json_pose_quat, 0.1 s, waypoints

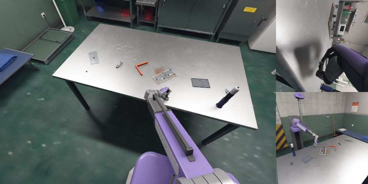R 645 115 9, 4 -80 -59, 100 4 1, 0, tips 18 34 104, 19 59 104, 6 34 78, -8 29 71, -17 31 63. Base. Head 17 55. Camera 25 193 894, 55 17 -82, 29 -96 0
{"arm": {"position": [0.645, 0.115, 0.009], "rotation": [0.329, 0.620, 0.642, -0.309], "gripper": 0.000, "thumb": [0.018, 0.034, 0.104], "index": [0.019, 0.059, 0.104], "middle": [0.006, 0.034, 0.078], "ring": [-0.008, 0.029, 0.071], "little": [-0.017, 0.031, 0.063]}, "base": [0.000, 0.000, 0.000], "head": [0.297, 0.960]}

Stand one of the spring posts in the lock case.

{"arm": {"position": [0.645, 0.114, 0.008], "rotation": [0.348, 0.596, 0.649, -0.319], "thumb": [0.018, 0.035, 0.103], "index": [0.020, 0.056, 0.103], "middle": [0.006, 0.034, 0.079], "ring": [-0.008, 0.030, 0.070], "little": [-0.017, 0.031, 0.064]}, "base": [-0.001, 0.000, 0.000], "head": [0.292, 0.958]}
